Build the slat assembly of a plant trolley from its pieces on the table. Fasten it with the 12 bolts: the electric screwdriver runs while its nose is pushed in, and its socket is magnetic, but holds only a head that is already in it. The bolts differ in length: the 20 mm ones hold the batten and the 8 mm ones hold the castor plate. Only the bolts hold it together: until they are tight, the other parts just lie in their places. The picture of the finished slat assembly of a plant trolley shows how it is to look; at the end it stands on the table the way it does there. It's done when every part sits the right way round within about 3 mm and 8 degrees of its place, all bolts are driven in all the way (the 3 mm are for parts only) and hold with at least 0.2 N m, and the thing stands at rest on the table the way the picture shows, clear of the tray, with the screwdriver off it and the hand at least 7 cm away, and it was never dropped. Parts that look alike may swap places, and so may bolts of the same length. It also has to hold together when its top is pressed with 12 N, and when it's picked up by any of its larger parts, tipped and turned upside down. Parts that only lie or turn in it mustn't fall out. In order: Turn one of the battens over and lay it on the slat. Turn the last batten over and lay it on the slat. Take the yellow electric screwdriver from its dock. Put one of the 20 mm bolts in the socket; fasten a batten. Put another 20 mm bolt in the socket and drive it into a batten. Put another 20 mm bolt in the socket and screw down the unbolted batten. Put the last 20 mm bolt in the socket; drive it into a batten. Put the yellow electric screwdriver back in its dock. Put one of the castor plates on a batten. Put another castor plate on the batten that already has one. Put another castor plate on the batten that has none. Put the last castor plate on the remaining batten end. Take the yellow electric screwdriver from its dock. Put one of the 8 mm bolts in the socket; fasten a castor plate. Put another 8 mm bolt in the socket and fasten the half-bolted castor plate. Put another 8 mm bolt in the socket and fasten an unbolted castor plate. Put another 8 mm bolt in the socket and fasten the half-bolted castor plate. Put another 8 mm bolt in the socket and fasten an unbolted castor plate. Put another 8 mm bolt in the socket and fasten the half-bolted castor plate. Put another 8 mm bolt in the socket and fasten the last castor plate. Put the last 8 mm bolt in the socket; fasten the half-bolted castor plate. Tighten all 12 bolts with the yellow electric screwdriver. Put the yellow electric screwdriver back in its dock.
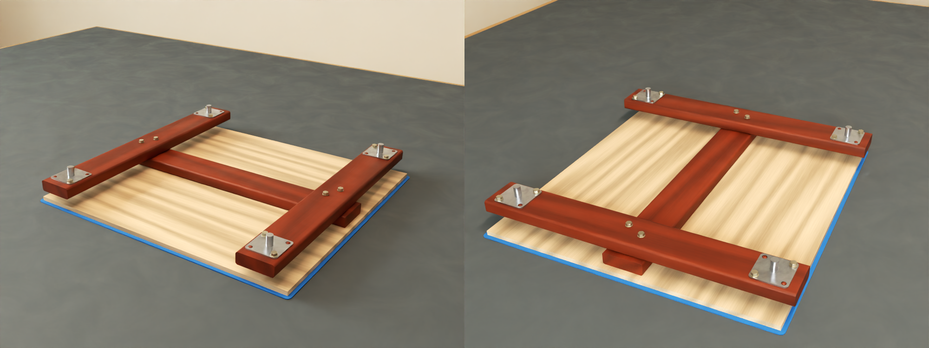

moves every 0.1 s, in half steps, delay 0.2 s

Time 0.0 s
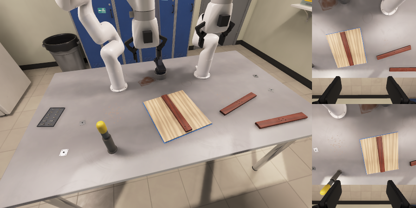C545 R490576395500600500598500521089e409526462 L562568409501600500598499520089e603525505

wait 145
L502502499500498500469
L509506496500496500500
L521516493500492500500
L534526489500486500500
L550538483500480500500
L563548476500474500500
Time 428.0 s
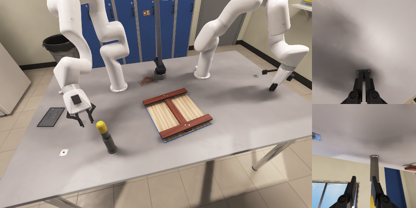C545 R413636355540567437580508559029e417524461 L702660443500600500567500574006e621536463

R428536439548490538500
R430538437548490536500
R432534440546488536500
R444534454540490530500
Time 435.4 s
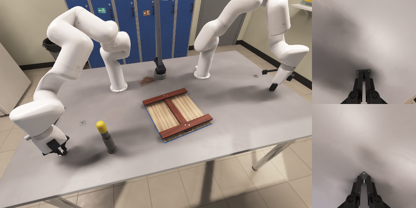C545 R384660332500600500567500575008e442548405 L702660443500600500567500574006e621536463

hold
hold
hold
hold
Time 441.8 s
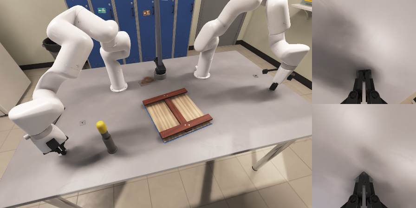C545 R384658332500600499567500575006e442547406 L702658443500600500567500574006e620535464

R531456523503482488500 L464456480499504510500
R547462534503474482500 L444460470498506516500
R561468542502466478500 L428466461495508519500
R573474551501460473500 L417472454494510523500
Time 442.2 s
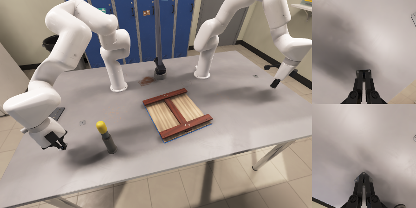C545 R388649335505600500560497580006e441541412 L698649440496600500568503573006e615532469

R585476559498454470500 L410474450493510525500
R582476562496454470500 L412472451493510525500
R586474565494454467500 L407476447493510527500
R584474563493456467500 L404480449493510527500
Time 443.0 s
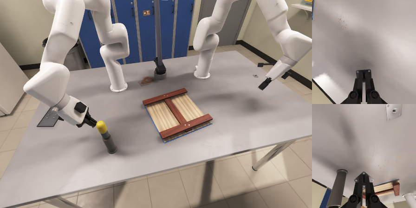C545 R422637359543590508497492600006e431526438 L660638420462592493572534561006e607527476

R589470539479462463500 L409476448489508526500
R590466533477464463500 L410474448489508526500
R594462528475466464500 L408474450487508525500
R593460525473468463500 L408476450487508525500
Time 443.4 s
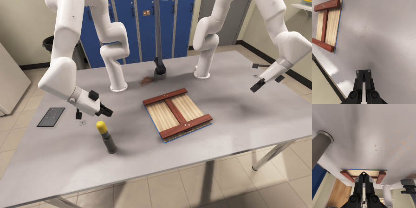C545 R441631369562578512468510594006e427524447 L640633409446583489568551553006e605526476

R593460524473468463500 L408476450487506523500
R592460521471472463500 L409476448487506523500
R594462511469474460500 L408476450485506525500
R591468500467476462500 L410476450485506525500
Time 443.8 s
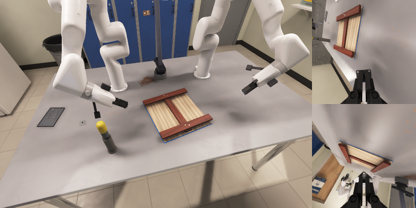C545 R461623375577562516452539579006e425523452 L620627398431571486560567544006e603526475

R597470495465478461500 L410476448485506525500
R596474489465482461500 L412478449485506523500
R597476485465484461500 L412478449485504523500
R596478483463488461500 L412478451485502525500
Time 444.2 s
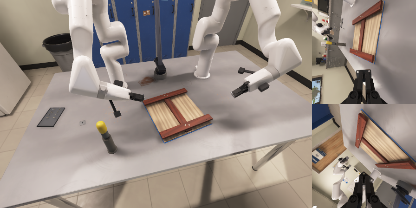C545 R482615376588543519455569556006e428524449 L600622387419556483549581533006e602527471

R598478481461490460500e554514455 L407476452485502525500
R596480483463492461500 L412476451485502523500
R592480484464494463500 L410472448485502523500
R589482487467496468500 L406472449485502525500
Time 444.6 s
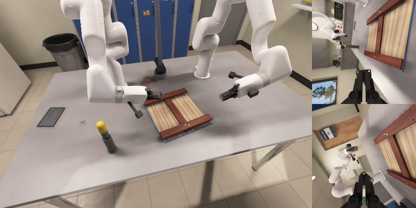C545 R503610373595521521473592528006e438526440 L580617376410539481534591523006e601529466

R579486491476500475500 L408472450483502524500
R564490493482502481500 L410474450483502524500
R544494498491502489500 L414478451485500523500
R527496499 L421482455488498520500
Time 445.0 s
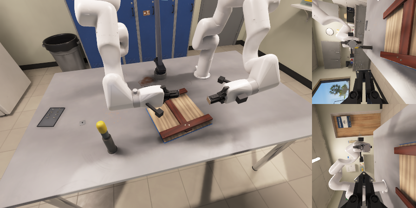C545 R522605371598504522495600505006e447530433 L561611365404520480518598511006e599532459

R516502500498500499500 L429486466490498514500
R510504501 L441488471493498511500
L457494482496498507500
L472498488
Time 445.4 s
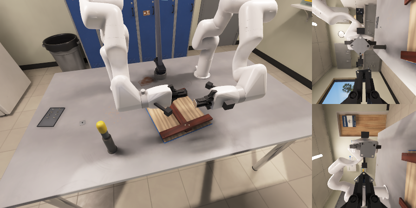C545 R529605371598500521500600500006e450531432 L543607356402504480504600502006e597537451

R500500500 L483500495
L488498499
L496500499500500500500
hold
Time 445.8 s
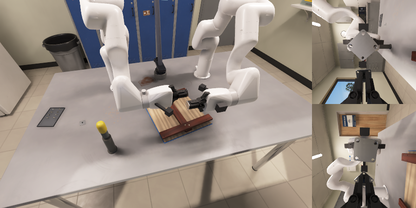C545 R530605370598500521500600500006e450531432 L536606353402500479501600500006e596538449

hold
hold
hold
hold
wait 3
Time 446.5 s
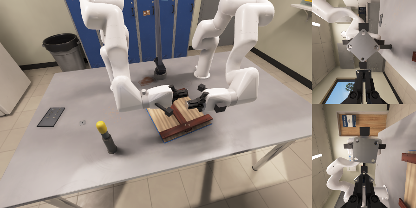C545 R530605371598500521500600500006e450531432 L535606353402500479501600500006e596538449

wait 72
R498500499 L502500501
R494500498 L506500502
R490500499 L510500503
R486500498 L510500501
R488500499501500498500
hold
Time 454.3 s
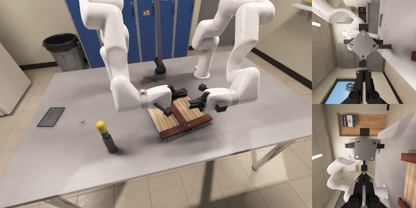C545 R528605370598500521500600500006e450531432 L537606354402501479501600500006e596538449

R503504503 L496500501
R512502503 L490500497
R515500504 L487500496
R514498502
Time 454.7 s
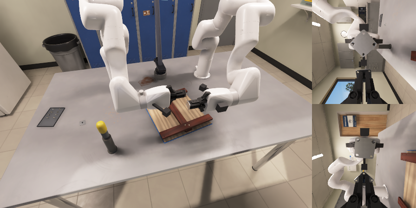C545 R527605370598499521501600500006e450531431 L537606353402501479501600500006e596538449

R508500500
hold
hold
hold
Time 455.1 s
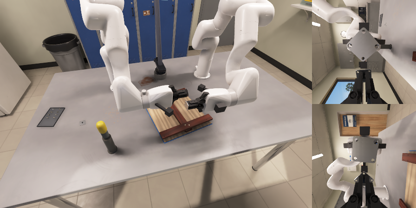C545 R530605371598499521501600500006e450531432 L535606353402500479501600500006e596538449

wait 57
R498500499 L502500501
R494500500 L505500504
R488502497501500502500 L511500505499500498500
R483504495501500504500 L519502505495500496500
R477510492503500511500 L525504507490500491500
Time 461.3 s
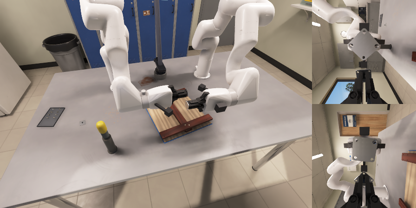C545 R529605371598499521501600500006e450531432 L536606354402501479501600500006e596538449

R473518486504500522500 L528510510481502485500
R474526482505500535500 L526512511471504477500
R480534482506502545500 L525520513465504470500
R484540481507504552500 L519520514460506464500
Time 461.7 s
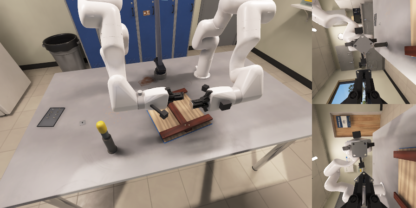C545 R524608368597510521489599503006e449531432 L541607355402507480509599488006e597537451

R485544479505508557500 L512522516457510461500
R484544477504510559500 L515522514455514461500
R485544477506510560500 L517522513455516461500
R483542479504512559500 L515520512457518461500
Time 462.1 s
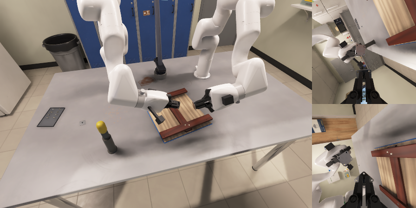C545 R520617364587545519452587509006e447528437 L545612359406526480532585457006e595534456

R484542481503514559500 L514524516459522462500
R485542479501516558500 L519524515459522462500
R483542479499518558500e538510506 L519524515461524462500
R485540479496518559500 L515520514463530463500
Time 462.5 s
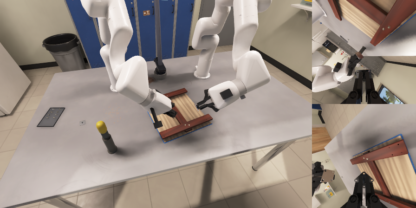C545 R517627359562577514421559518006e449528439 L549617361413546482544554428006e594531461

R485542479494520559500 L519524515464532463500
R484542481494518552500 L517524515464532463500
R486544484494516546500 L514524516466534464500
R489544487494514538500 L517522515468538464500
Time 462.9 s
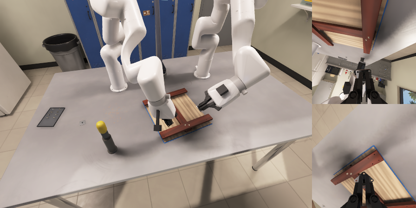C545 R514635354526596505407523530006e458531440 L553622365424563484535519408006e592529465

R493544494496510528500 L519524514470538465500
R495542496497506518500 L517524513472540465500
R498536499 L517522515475544464500
R501526498499502504500 L519522515477546465500
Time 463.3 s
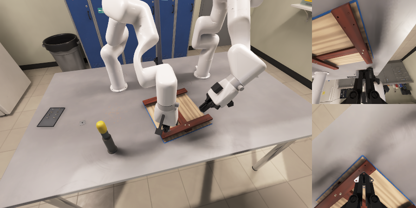C545 R511645352501600501408501538006e469537439 L557627368439578486508489401006e591528468

R498518499 L519520514478546465500
R500510500 L519522514482546468500
R498506499 L517522515484548469500
L521524514488550468500
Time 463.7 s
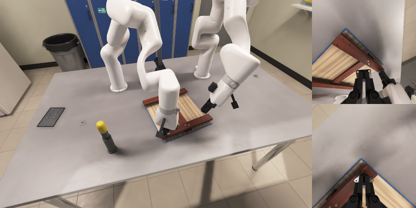C545 R511649351499600500408499539006e473540438 L561632371457590490469475408006e590527469

L521522514490552468500
L519522514492552469500
L519522514494552469500
L519524514498550470500
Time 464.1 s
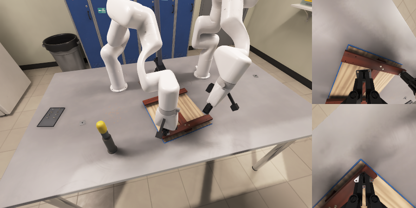C545 R511650351499600500408499539006e473540438 L565637374476597495432479430006e589527469

L518526511501544475500
L514528508501538480500
L511532507502528486500
L507532506503518490500
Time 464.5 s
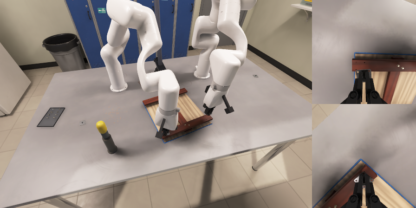C545 R511650352499600500408499539006e473540438 L569642377495600498409495460006e588528468

L505532505502510494500
L502524501
L502520501
L500512500
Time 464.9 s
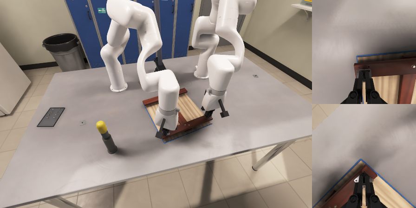C545 R511650352499600500408499539006e473540438 L570648378501600500404501471006e586529464

L498506499
hold
hold
hold
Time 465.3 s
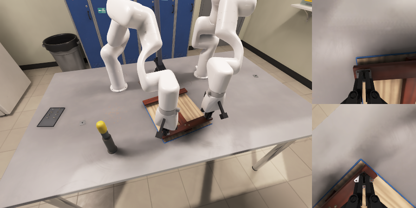C545 R511650352499600500408499539006e473540438 L570651378501600500404501471006e586530462

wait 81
R500502500
L500502500
R500504500 L500504500
R500504500 L500504500
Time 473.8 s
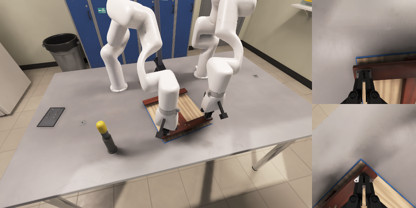C545 R511650351499600500408499539006e473540438 L570651378501600499404501471006e586530462

R498506499 L500504500
R498504499 L500504500
R498504499 L500504500
R500506500
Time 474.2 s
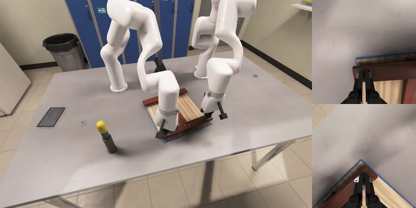C545 R511651351499600500408499539006e473541437 L570652378501600500404501471006e586530462

R500504500
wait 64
R500502500500500500514 L502504501500500500514
R500502500500500500512 L502504501500500500512
hold
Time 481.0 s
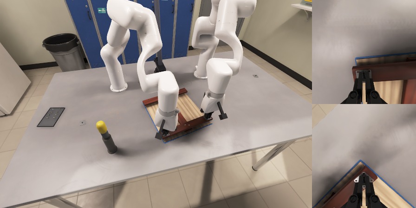C545 R511652351499600500408499539006e473541437 L570652378501600500404501471006e586531462

hold
hold
hold
L498500499
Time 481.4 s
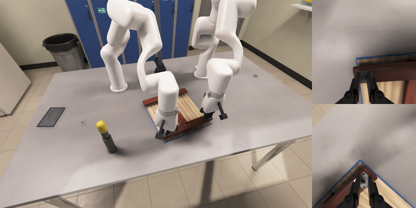C545 R511652351499600500408499539018e473541437 L571652378501600500404501471017e586531462

R502496501 L498496499
R502490501 L498490499
R500478500 L498478499
R494468500500498500500 L502468501500498500500
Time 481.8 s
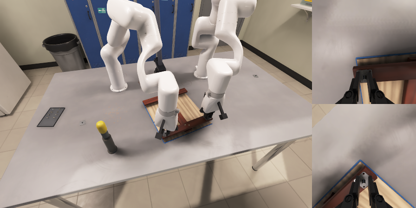C545 R511651352499600500408499539018e473541437 L570652378501600500404501471018e586531462

R484464504500492500500 L511462507500492500500
R471464509500486500500 L526460520500484500500
R449472511500478500500 L543468533500472500500
R430482514502470501500 L556478545500462500500
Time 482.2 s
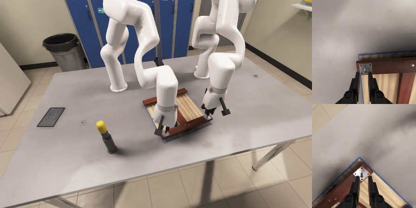C545 R509644352499600500406499535018e470538439 L572645379501600499406501467018e587529466

R415496516502462501500e449472513 L567492552500452500500
R404504517501456498500 L573500558500444500500
R396510523502454499500 L581506566502440501500
R394508523502454501500 L581504566500440500500
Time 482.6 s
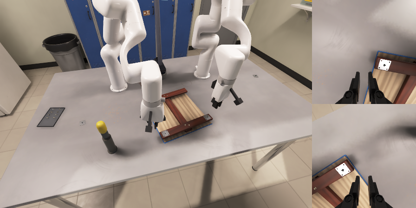C545 R493641355499600500401499511018e459531442 L585641389501600499420500439018e590525477

R396508523500454500500 L584506565500440500500
R400508524500454500500 L580508563500442500500
R398506524500454500500 L582506564500440500500
R401504520500454500500 L579502561500444500500
